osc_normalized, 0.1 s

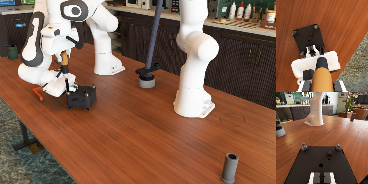R 451 -55 855, -59 77 -25, 79 61 0, 5. L 494 -37 1027, 0 0 -100, 92 39 0, 34. Camera 975 980 1368, -61 -66 -43, -74 67 1

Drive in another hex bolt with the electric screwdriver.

[0.000, 0.000, 0.000, 0.000, 0.000, 0.000, 0.81, 0.001, -0.001, 0.068, 0.000, 0.000, 0.000, 0.31]
